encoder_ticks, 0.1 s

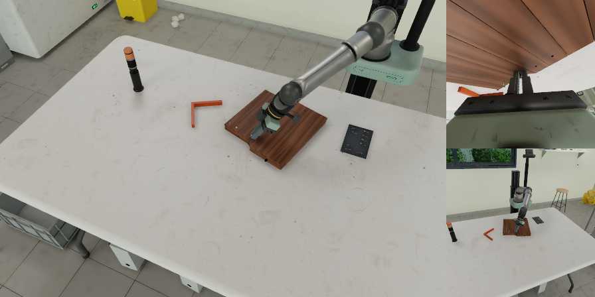R joints 0 65 -42 55 23 42 36, 763 -308 806, 30 -45 -84, 87 49 5, 6. Torso joints 401. Base. Camera 1635 2 1849, -56 -29 -77, -42 91 -3
2048,2792,1573,2679,2306,2521,2459,6,401,0,0,2048

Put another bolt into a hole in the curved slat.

2047,2792,1574,2679,2306,2521,2459,20,401,0,0,2048
